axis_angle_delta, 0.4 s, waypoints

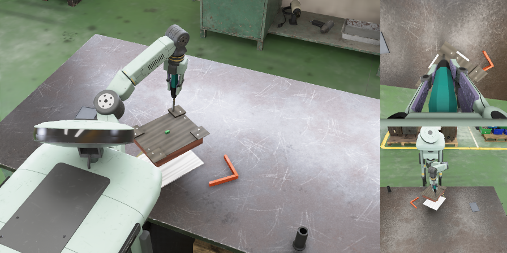R 800 60 332, -2 8 -100, 7 -99 -9, 27. Base. Camera -470 -560 1448, 67 29 -69, 39 -92 -1

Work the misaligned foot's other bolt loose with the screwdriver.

position: 0.0 0.0 0.2; rotation: 0.28 -0.93 0.26 0.1; gripper: 0.0
